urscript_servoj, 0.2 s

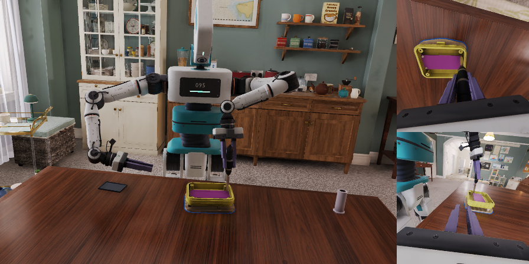R joints 55 69 -103 82 -4 69 -136, 350 -228 114, -1 98 -21, 100 1 0, 20. L joints 107 31 -118 122 -109 70 -75, 437 131 175, 34 7 -94, -18 98 1, 30. Torso joints 403. Base. Camera 1744 -78 718, -96 5 -29, 4 100 4
servoj([0.9611, 1.2078, -1.8010, 1.4273, -0.0728, 1.2085, -2.3696]) # right
rq_move(215) # right
servoj([1.8635, 0.5478, -2.0617, 2.1313, -1.8981, 1.2276, -1.3168]) # left
rq_move(196) # left
set_torso([0.403])
set_base([0.000, 0.000, 0.0000])

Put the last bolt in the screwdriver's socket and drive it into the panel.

servoj([0.9618, 1.2072, -1.8009, 1.4265, -0.0728, 1.2088, -2.3682]) # right
servoj([1.8539, 0.5493, -2.0676, 2.1278, -1.9039, 1.2178, -1.3184]) # left
rq_move(255) # left
